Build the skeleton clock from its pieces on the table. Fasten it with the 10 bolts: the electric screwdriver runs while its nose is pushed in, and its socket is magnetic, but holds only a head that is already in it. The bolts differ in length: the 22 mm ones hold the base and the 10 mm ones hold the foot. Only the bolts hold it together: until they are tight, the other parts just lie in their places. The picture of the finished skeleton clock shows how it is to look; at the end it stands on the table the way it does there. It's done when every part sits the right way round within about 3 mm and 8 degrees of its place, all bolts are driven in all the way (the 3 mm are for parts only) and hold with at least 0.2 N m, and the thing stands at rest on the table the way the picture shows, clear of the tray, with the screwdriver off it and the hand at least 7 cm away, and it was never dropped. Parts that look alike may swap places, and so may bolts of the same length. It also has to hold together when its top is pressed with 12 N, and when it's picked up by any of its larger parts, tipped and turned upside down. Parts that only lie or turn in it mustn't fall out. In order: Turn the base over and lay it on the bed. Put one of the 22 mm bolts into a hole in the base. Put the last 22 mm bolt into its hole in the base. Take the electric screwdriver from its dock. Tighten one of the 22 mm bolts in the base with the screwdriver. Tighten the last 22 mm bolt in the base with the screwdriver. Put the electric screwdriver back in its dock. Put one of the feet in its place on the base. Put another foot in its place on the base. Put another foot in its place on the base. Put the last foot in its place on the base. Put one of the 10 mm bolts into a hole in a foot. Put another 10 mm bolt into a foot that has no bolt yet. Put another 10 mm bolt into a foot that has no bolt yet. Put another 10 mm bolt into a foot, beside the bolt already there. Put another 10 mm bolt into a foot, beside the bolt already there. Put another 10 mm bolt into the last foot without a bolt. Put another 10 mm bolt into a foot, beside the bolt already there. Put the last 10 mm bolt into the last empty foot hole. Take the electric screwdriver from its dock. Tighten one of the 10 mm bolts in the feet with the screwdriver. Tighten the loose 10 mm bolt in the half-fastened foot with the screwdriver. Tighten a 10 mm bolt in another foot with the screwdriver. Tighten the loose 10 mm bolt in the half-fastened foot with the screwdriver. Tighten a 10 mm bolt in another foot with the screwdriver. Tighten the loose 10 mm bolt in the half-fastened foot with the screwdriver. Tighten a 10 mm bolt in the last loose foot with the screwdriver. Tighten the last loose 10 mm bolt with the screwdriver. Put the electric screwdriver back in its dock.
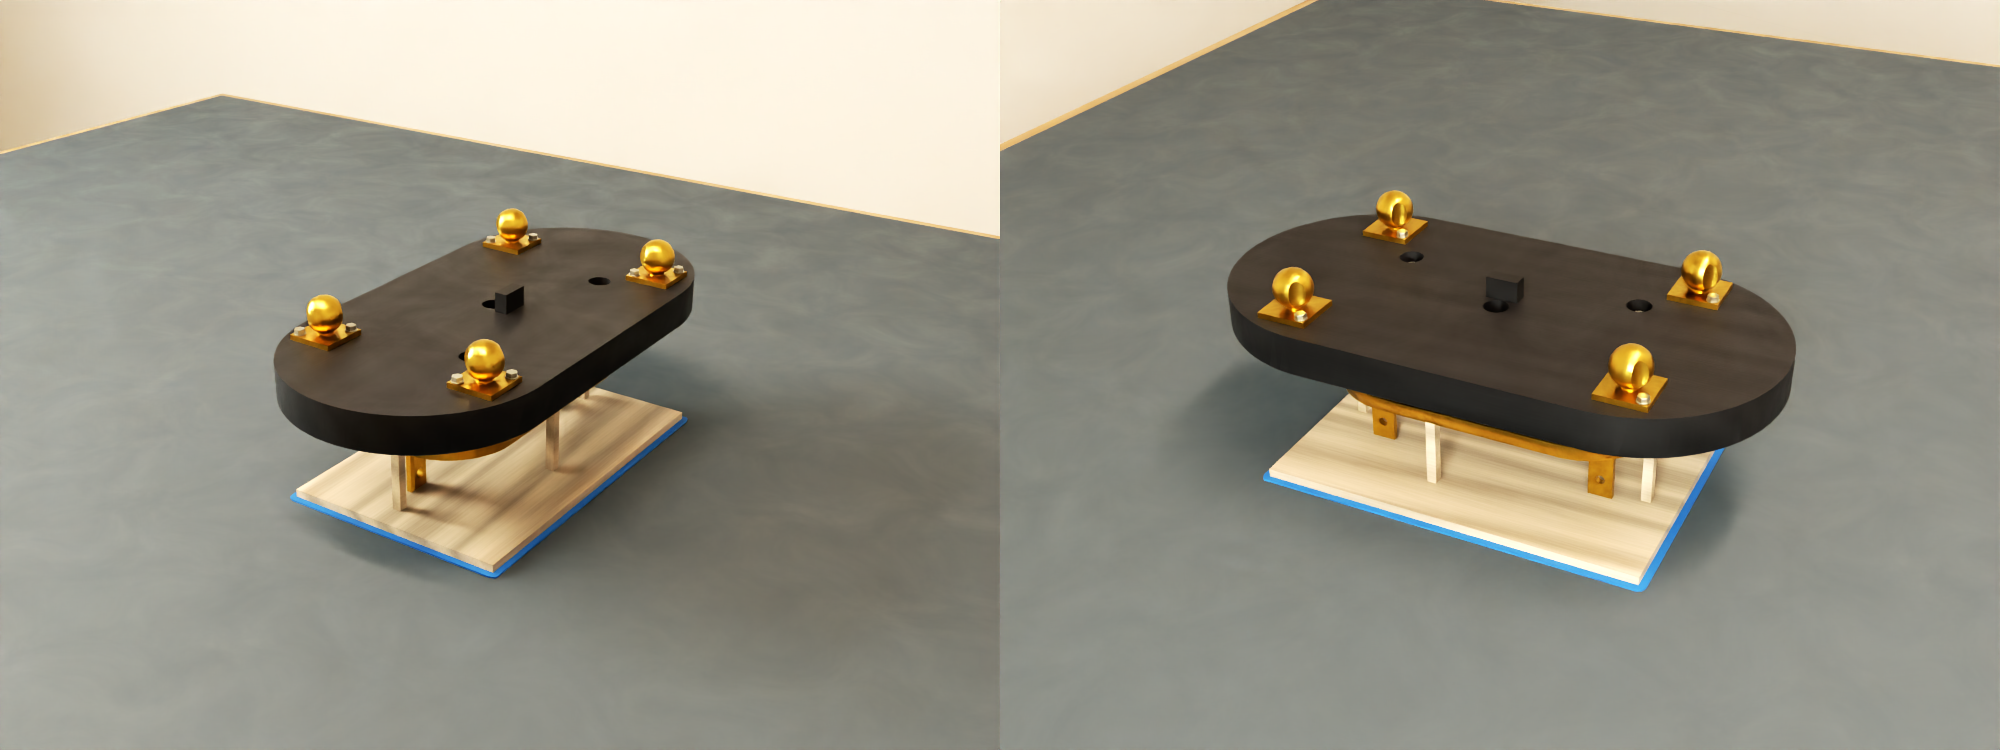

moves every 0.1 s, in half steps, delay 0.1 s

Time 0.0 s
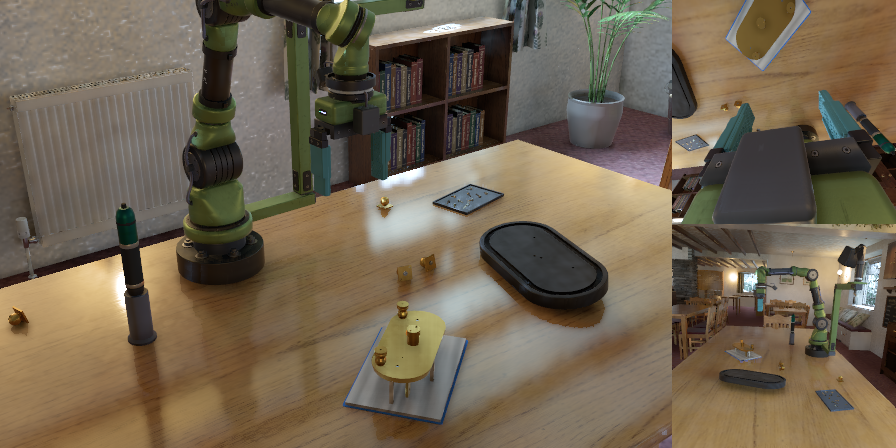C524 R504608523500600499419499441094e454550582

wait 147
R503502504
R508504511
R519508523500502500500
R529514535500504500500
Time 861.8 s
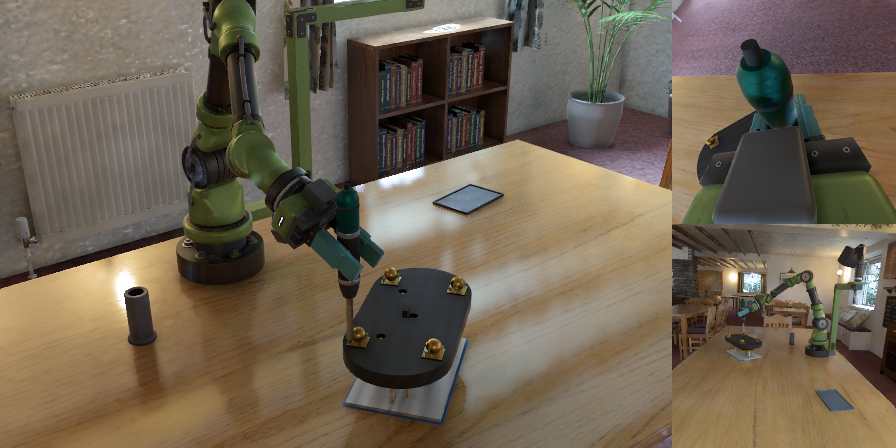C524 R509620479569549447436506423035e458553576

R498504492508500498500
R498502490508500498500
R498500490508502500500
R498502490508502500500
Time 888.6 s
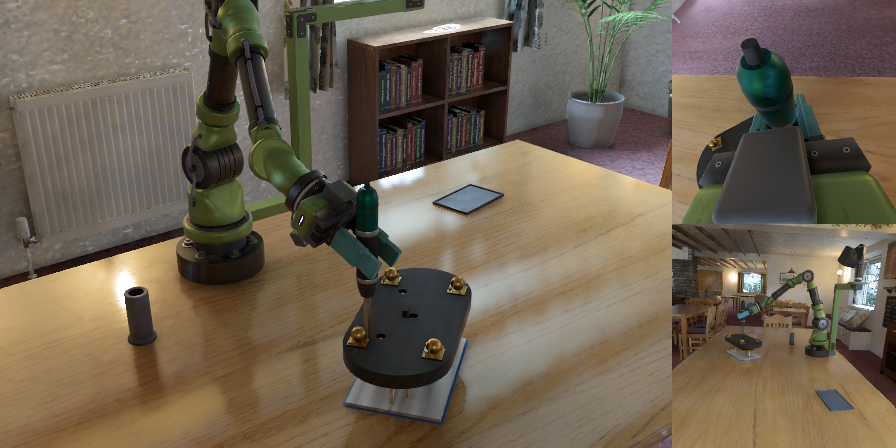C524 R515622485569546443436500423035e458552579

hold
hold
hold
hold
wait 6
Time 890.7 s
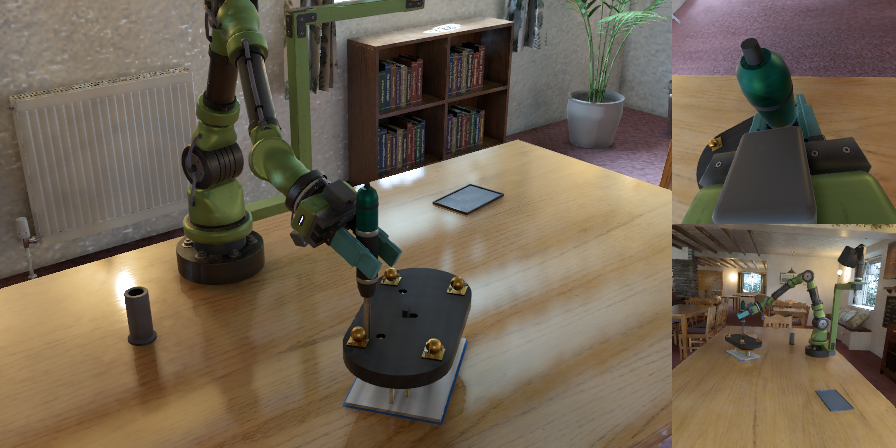C524 R515622485569546443436500423035e458552579

hold
hold
hold
hold
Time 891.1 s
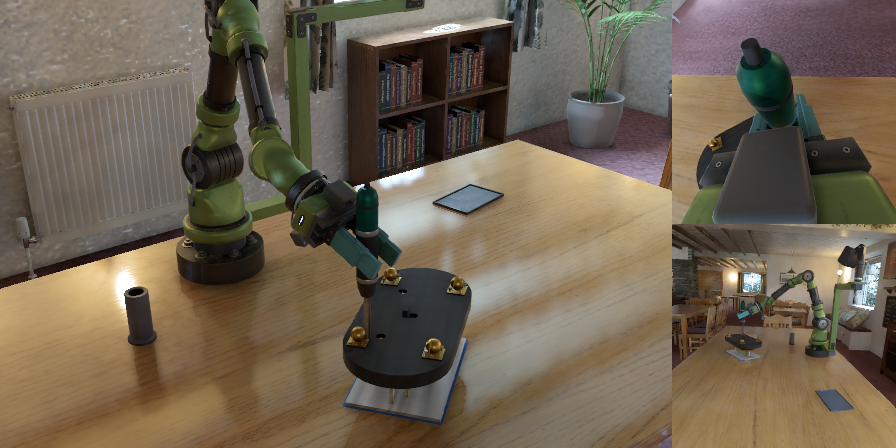C524 R515622485569546443436500423035e458552579

hold
hold
hold
hold
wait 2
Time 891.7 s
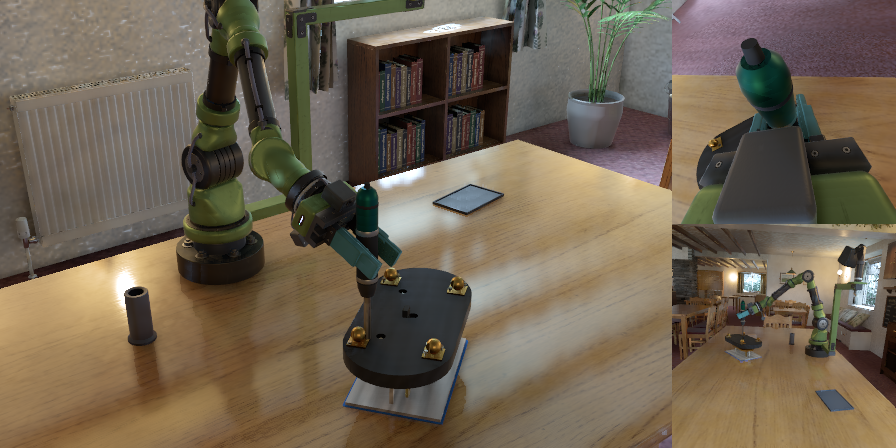C524 R515622485569546443436500423035e458552579

hold
hold
hold
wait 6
R502506500
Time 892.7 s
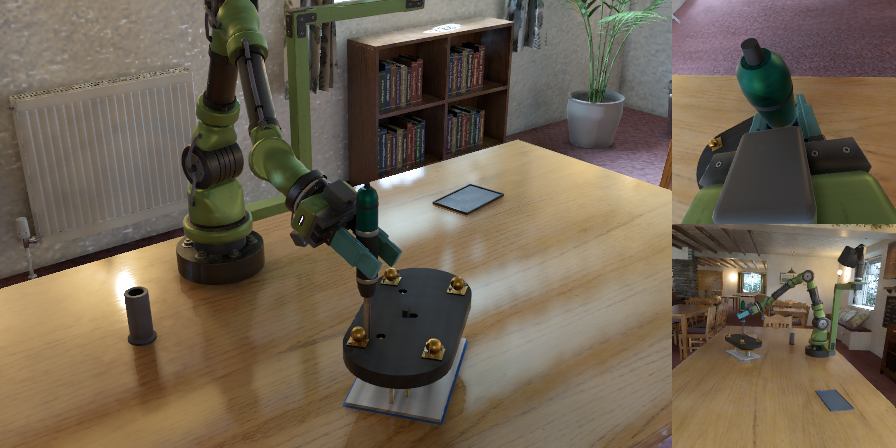C524 R515622485569546443436500423035e458552579

R502504500
R502498502
R504492501
R512486498
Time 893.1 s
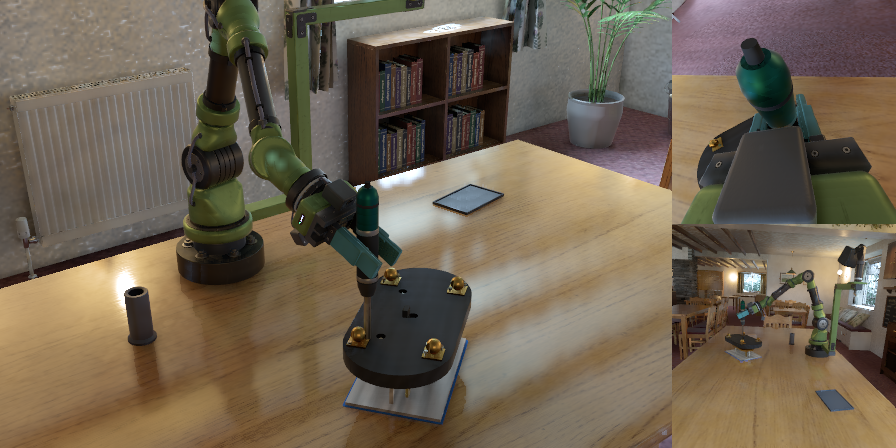C524 R515621485568546443436500423035e458552579

R521476492
R535466483
R544474475
R552480472
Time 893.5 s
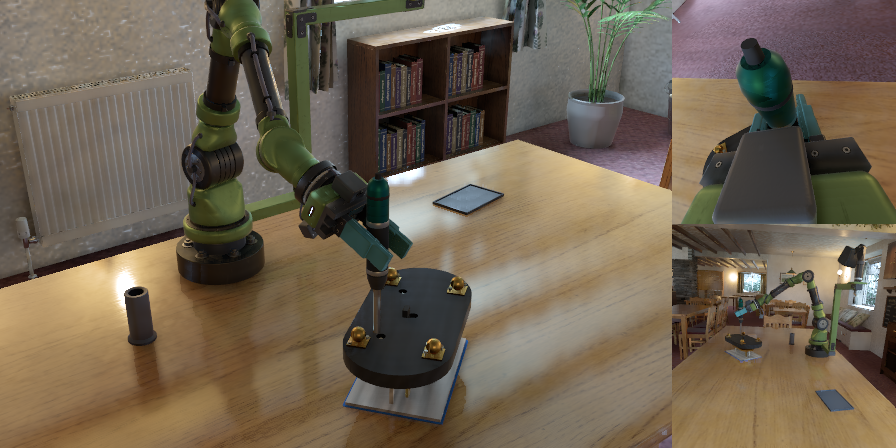C524 R519618483568546444436500423035e459552579

R552488472
R543498478
R530506484
R517510491
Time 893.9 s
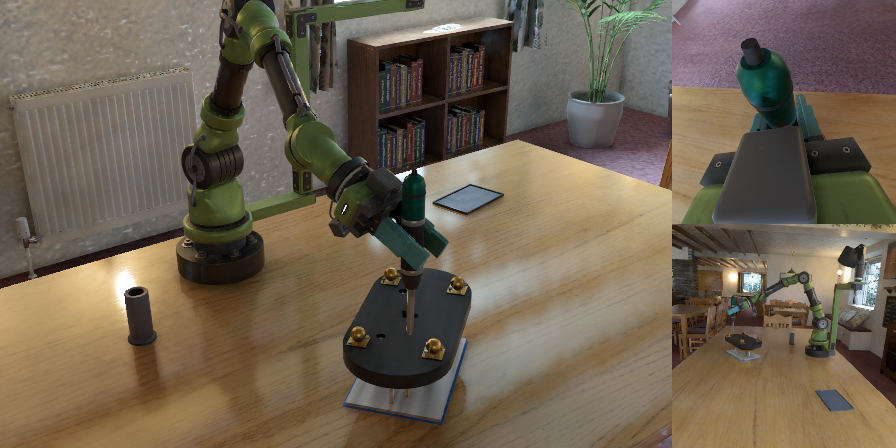C524 R530615477568546444436500423035e465555574

R507514497
R502512500
R498508500
R498504500
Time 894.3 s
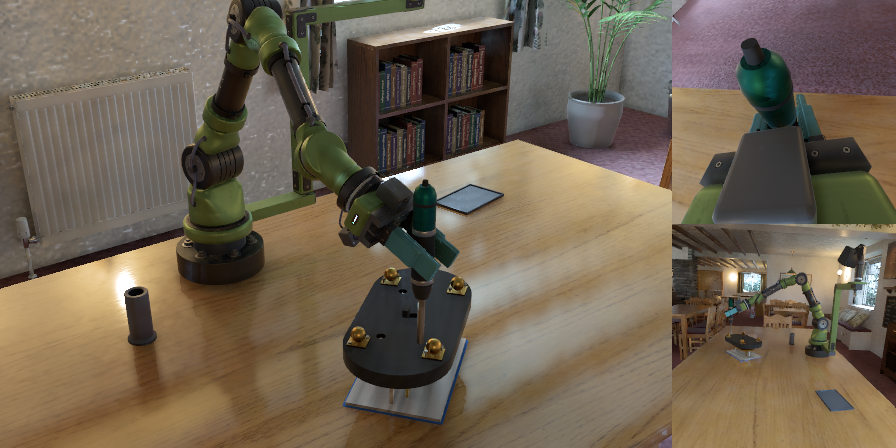C524 R533618475568546443436500423035e467557572

hold
R500500500
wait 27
R500500500
R500502500
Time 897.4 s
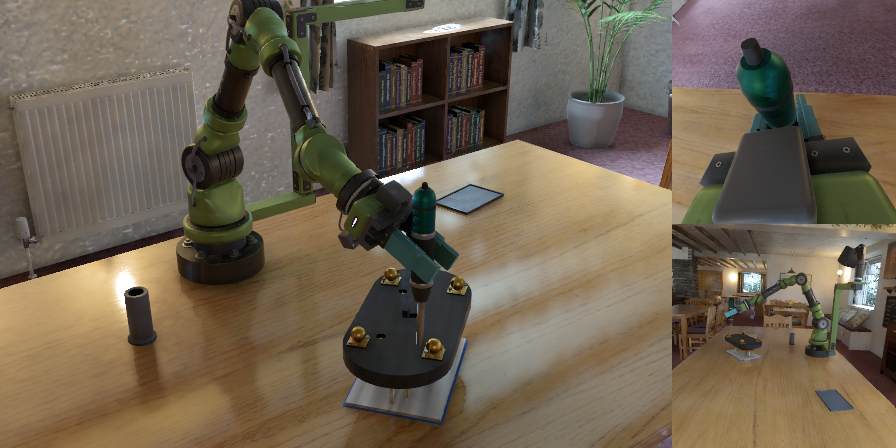C524 R533619475568546443436500423035e468557572

R500504500
R500506500
R502506500
R502504498
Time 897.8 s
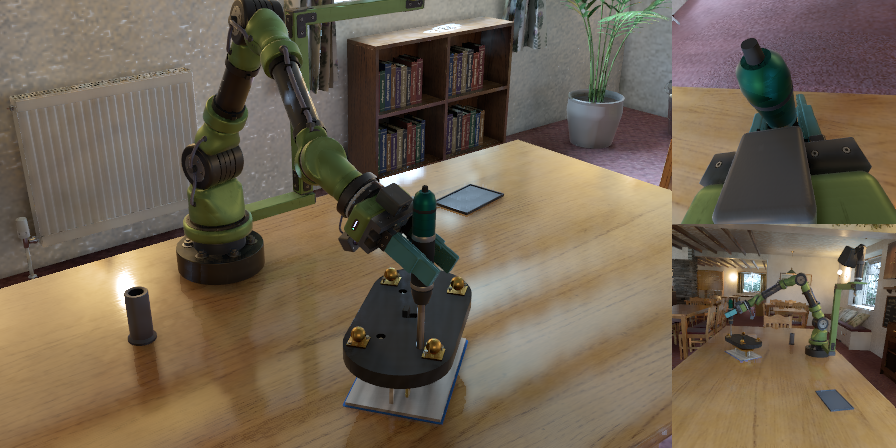C524 R533620475568546443436500423035e468557572

R502500498
R502498498
R502498498
R500496500
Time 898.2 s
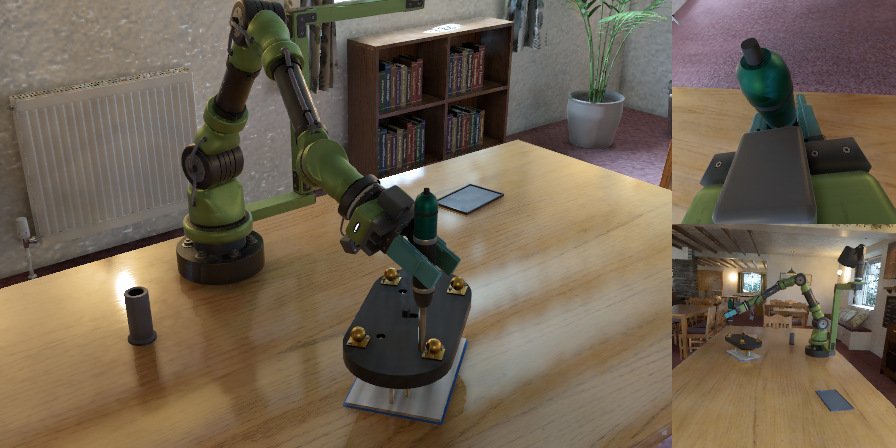C524 R533620475568546443436500423035e469558571

R498494502
R498492502
R498494502
hold
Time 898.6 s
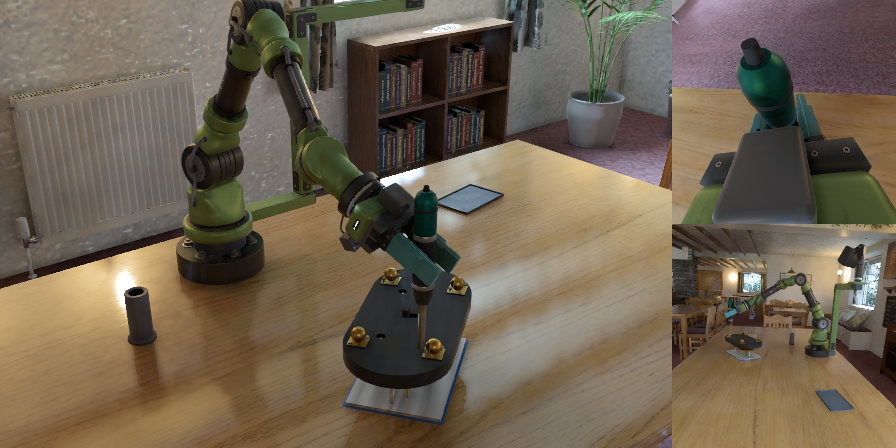C524 R533619475568546443436500423035e468558572

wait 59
R500500500
R500504500
R500506500
R500504500
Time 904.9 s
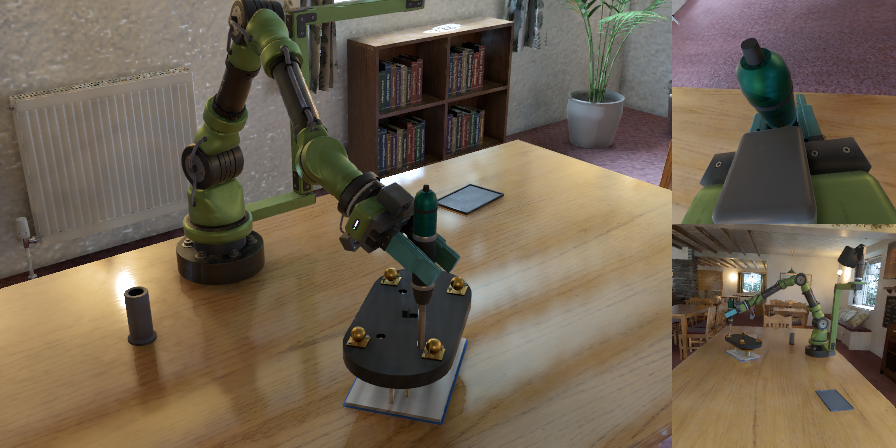C524 R533620475568546443436500423035e468558572

hold
R502500498
hold
R502498498
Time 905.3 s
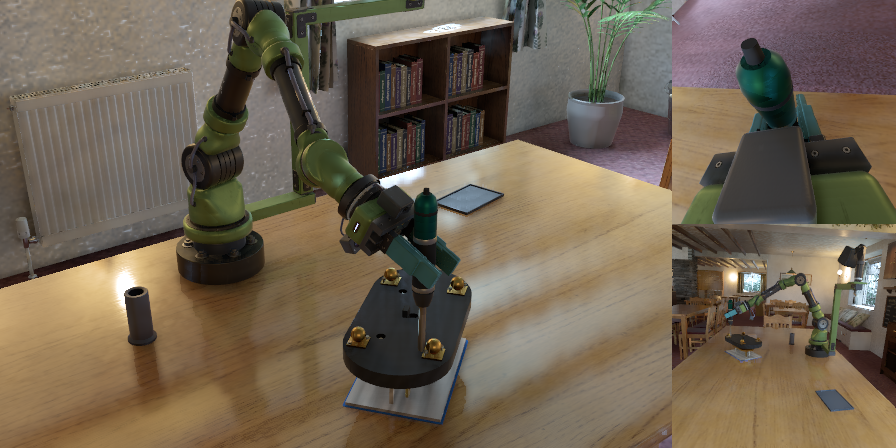C524 R533620475568546443436500423035e469558571

hold
R498498500
R498496502
R498494502
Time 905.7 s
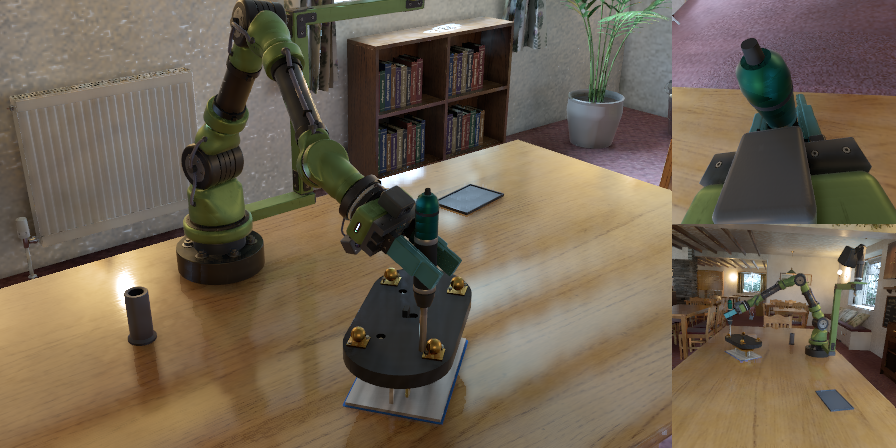C524 R533620474568546443436500423035e469558571

R498494502
R498494502
hold
hold
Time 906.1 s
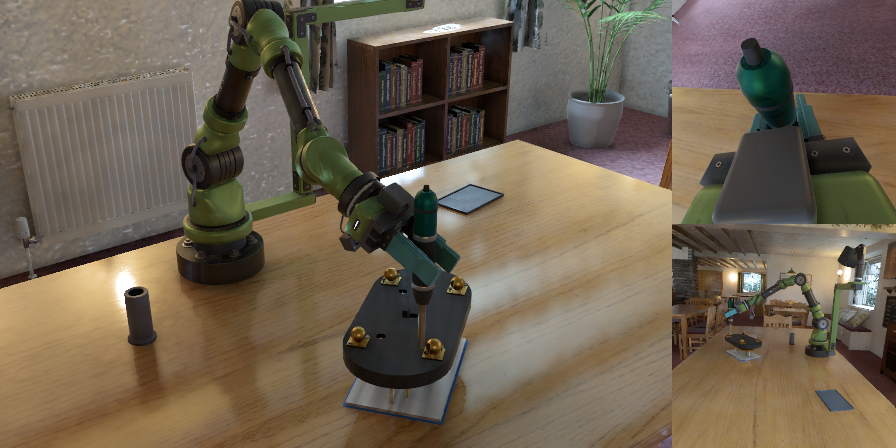C524 R533619475568546443436500423035e468558572

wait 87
R502498498
R503496495
R503496493
R502498491
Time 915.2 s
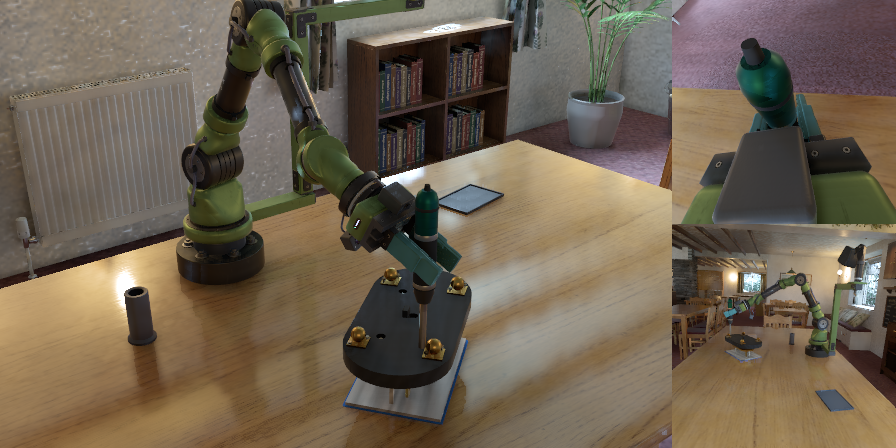C524 R533619474568546443436500423035e468558571

R504498491
R504500491502500502500
R502502491507500503500
R502502491507500503500
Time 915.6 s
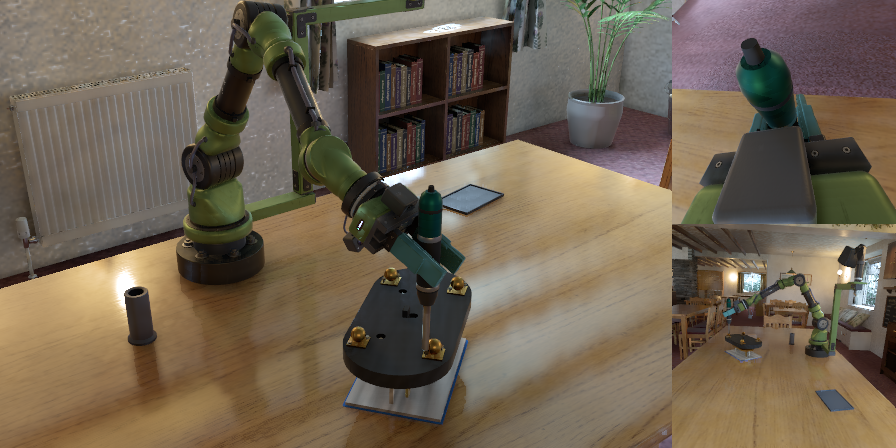C524 R534619472568547444436501423035e469559570

R505502493507500505500
R505502493507500505500
R505502493507500503500
R505502493507500503500
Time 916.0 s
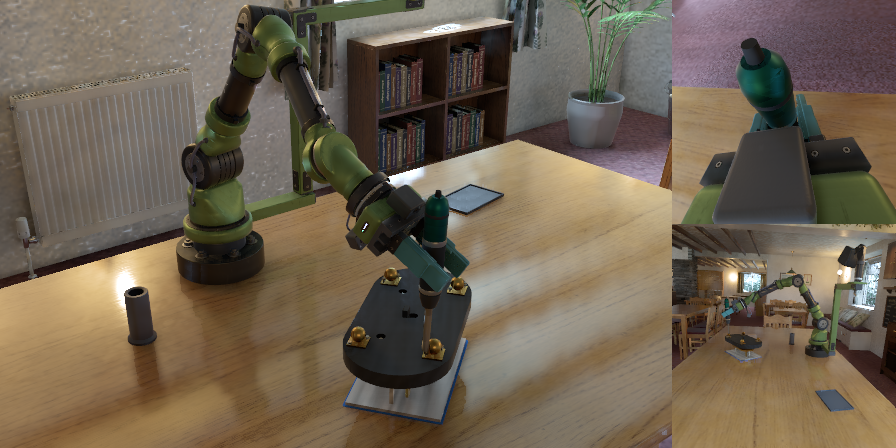C524 R535620471567552446436503423035e471560568

R505502493507500503500
R505504493507500503500
R503504493507500503500
R503504495505500503500
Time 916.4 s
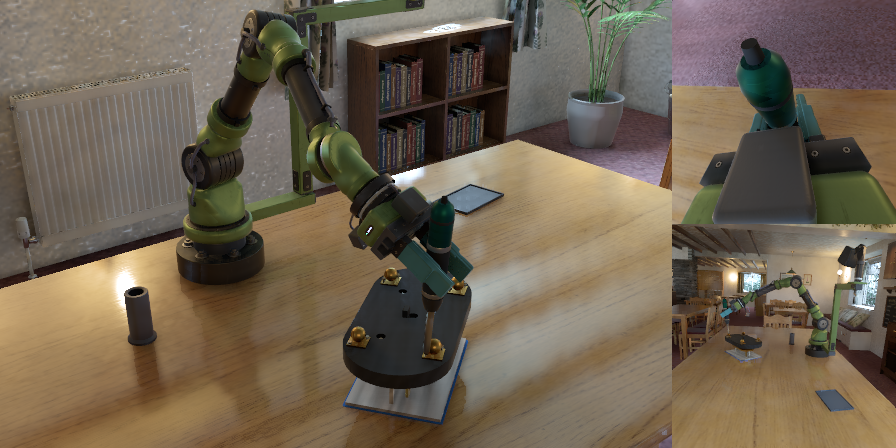C524 R536620469566556449436505423035e473562567

R502504498
R500502502498500498500
R498500509493500495500
R492498514489500494500
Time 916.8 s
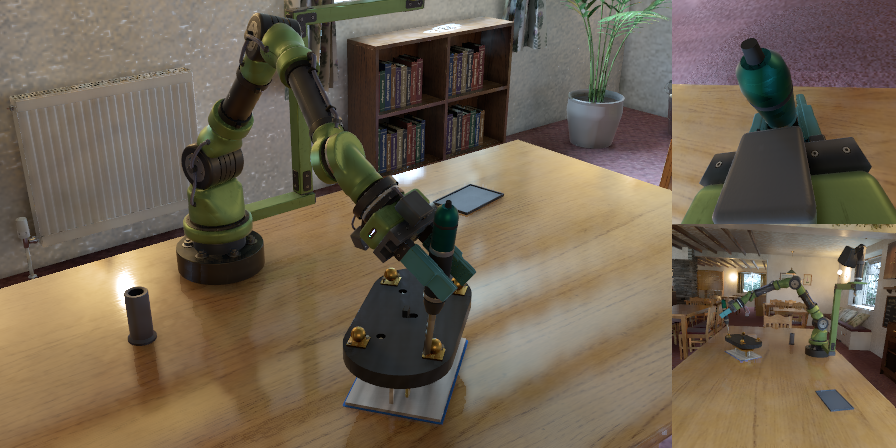C524 R537621468565557450436506423035e474563566

R490496520486500492500
R490496520488500492500
R493498518489500494500
R496500511
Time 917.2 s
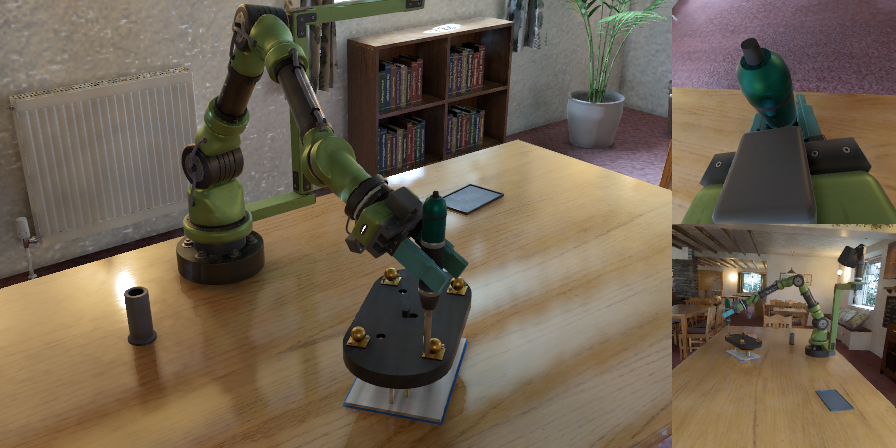C524 R535620472568548445436502423035e469559569

R499502504498500498500
R500504500
R502504500
R502506500
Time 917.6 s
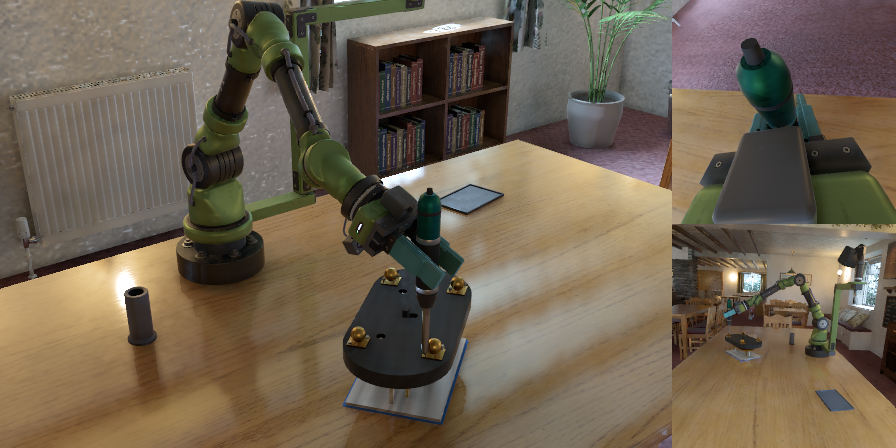C524 R534620473569545443436500423035e468558570

R502506500
R502506500
R502508500
hold
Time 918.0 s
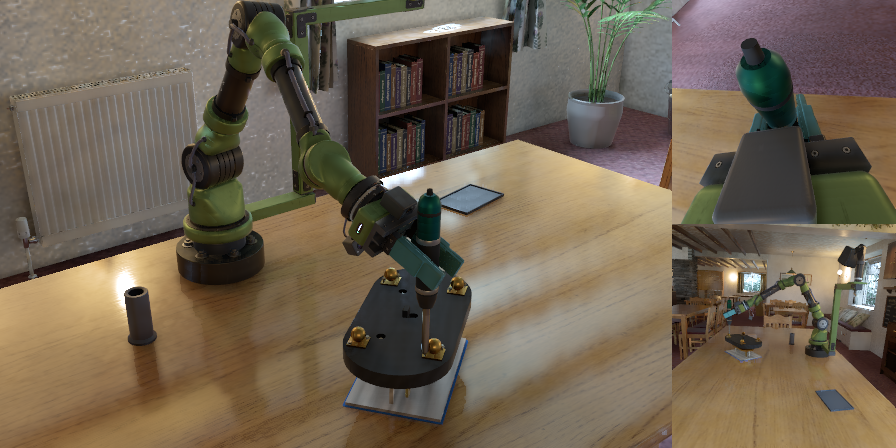C524 R534620473569545443436500423035e468558570

R502510500
R502508500
R502508500
R502508500
